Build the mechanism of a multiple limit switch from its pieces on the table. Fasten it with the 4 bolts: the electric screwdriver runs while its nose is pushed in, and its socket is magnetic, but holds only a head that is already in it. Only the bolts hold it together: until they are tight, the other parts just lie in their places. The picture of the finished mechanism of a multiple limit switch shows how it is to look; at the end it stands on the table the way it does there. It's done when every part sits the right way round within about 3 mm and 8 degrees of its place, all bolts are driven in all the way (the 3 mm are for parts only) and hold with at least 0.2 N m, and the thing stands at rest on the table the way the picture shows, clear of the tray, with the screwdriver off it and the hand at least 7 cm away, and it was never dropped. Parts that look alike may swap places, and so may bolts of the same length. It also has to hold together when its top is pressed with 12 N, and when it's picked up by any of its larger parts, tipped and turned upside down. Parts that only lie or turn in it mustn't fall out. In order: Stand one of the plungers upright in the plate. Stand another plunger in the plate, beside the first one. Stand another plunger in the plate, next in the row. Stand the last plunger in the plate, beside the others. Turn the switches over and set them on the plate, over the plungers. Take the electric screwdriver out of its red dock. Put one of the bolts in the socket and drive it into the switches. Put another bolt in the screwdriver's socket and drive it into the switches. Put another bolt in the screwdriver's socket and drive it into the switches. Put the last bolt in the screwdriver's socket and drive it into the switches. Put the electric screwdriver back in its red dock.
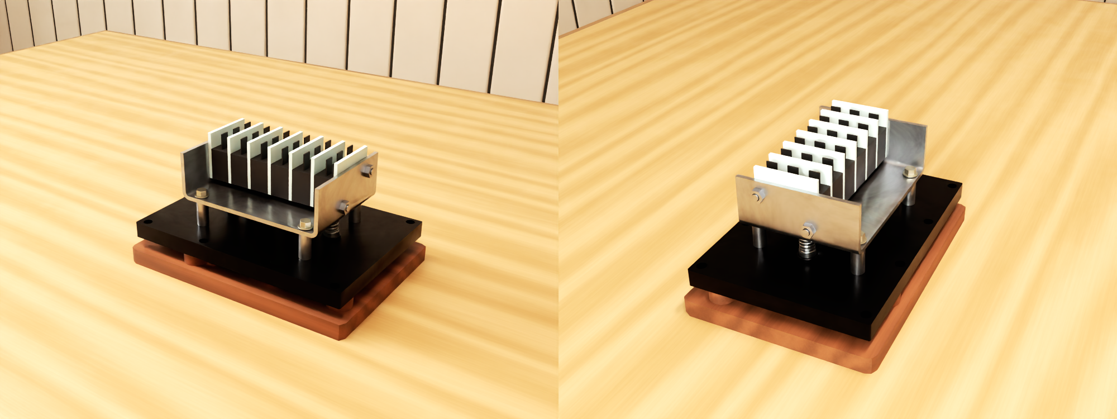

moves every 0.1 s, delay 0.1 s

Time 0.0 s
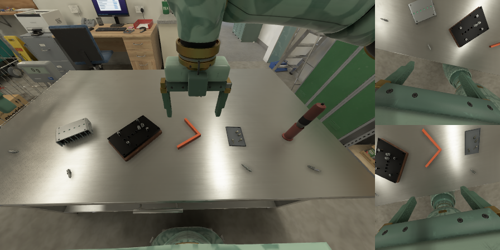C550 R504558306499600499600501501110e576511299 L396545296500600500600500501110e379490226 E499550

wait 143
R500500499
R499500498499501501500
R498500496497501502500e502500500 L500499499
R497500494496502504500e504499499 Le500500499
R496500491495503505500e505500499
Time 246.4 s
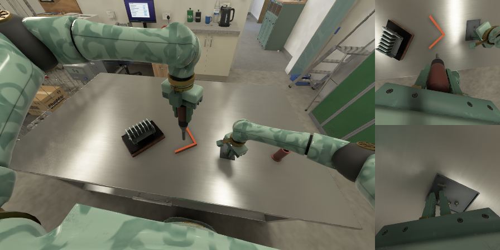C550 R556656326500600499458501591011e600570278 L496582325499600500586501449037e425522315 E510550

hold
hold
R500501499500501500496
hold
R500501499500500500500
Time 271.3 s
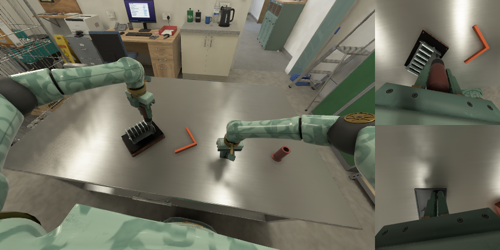C550 R550655326501600501400501500009e592556288 L451609355499600500587501450037e398545307 E510550

hold
hold
R500501500
R500502499 L501505499
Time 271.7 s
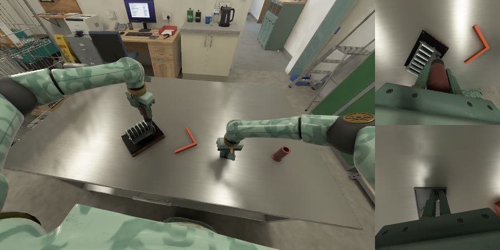C550 R550655326501600501400501500010e592556288 L451609355500600500587501450037e398545307 E510550

R500503498
R500503499
L500504499
hold
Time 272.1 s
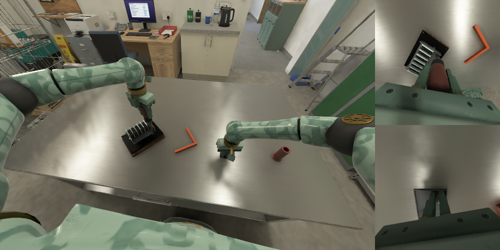C550 R550656326501600501400501500010e592557288 L452609355499600500587501450037e399545307 E510550

R500500500500500500496 L500505499
hold
hold
hold
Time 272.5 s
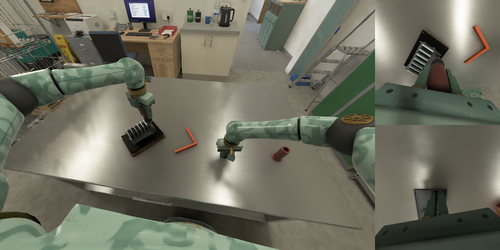C550 R550656326501600501400501500004e592557288 L451609355500600500587500451037e399545307 E510550

hold
hold
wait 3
R500500501500500500496
R500500501500500500497
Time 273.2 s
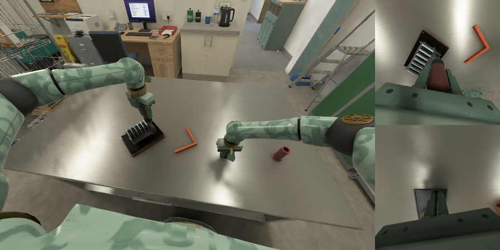C550 R550656326501600501400501500004e592557288 L451609355499600500587501450037e399545307 E510550

hold
R500500500500500500509
hold
R500500500500500500509
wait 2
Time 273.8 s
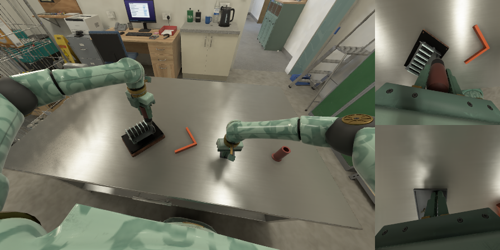C550 R550656326501600501400501500005e592557288 L451609355499600500587501450037e399545307 E510550

hold
hold
R500500500500500500509
hold
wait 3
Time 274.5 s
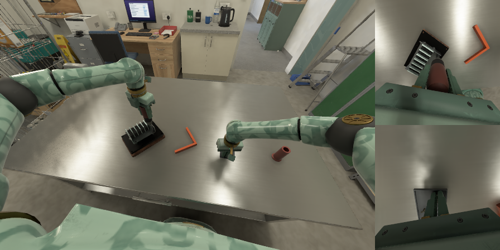C550 R550656326501600501400501500005e592557288 L451609355499600500587501450037e398545307 E510550

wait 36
R500499500 L500503499
R500493500 L500497499
R498487501502500500500 L500489499
R489483501509498500500 L501479499
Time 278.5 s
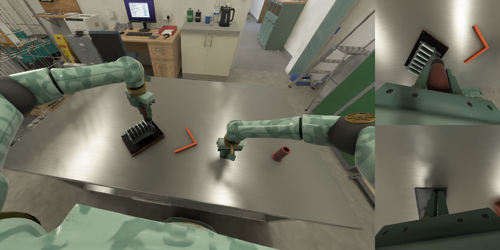C550 R550654326501600501400501500005e592556287 L451608355500600500587500450037e398545307 E510550

R480482500517497500500 L502466498
R473484499523495501500e506500496 L505458495
R467487500528493502500 L512458491
R464488501531493504500 L525470484500501500500
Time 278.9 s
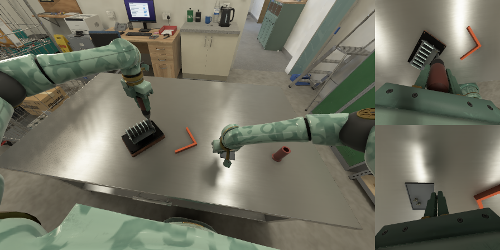C550 R541648327500596529400502495005e595553287 L453594354500600500587500450037e398539307 E510550

R462487501531493505500 L535483477
R462486500531494505500 L540490473
R463485499532494506500 L541492472
R463484499532493506500 L541492471
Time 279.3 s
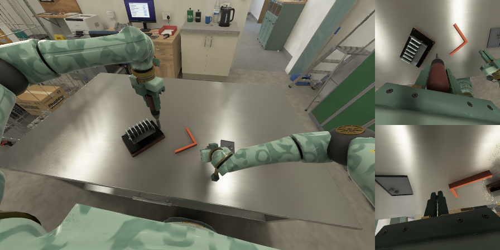C550 R524642327490572568401500485005e593564285 L468587343500600500586500449037e403532309 E510550

R463483499532493507500 L542491472
R464482498531494508500 L541493472
R465483496530494508500 L539494473
R469485495527494507500 L533496476
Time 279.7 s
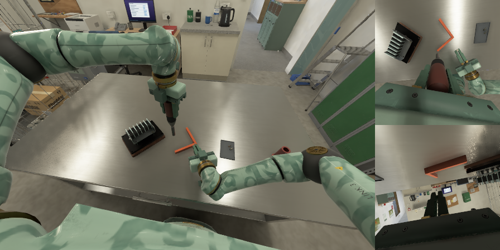C550 R506634327475527593403499474005e583583279 L488584330500600500586500449037e418527315 E510550

R474488494522495506500 L526499480500501499500
R480492495516496505500 L516505487
R487494497510497503500 L506508495
R494497499505499501500 L501505499
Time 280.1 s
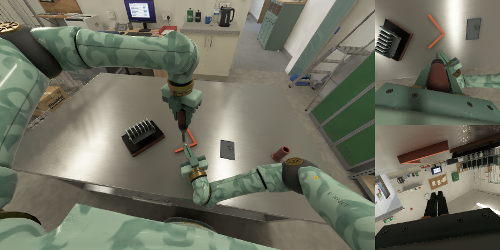C550 R498630325468501595405499468005e576589277 L496586324500600500586500449037e424527316 E510550

hold
hold
hold
hold
hold
